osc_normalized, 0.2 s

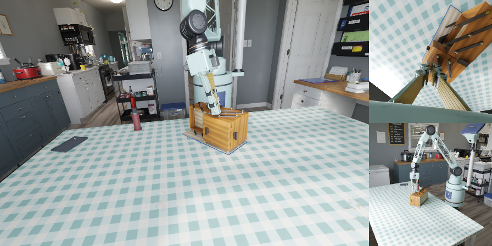R 628 -146 181, 16 22 -96, -83 56 -1, 6. Base. Camera 1327 -337 430, -92 7 -39, 10 99 -6

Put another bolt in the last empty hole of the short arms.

[-0.001, -0.002, 0.038, 0.000, 0.000, 0.000, 1.00, 0.000, 0.000, 0.000]
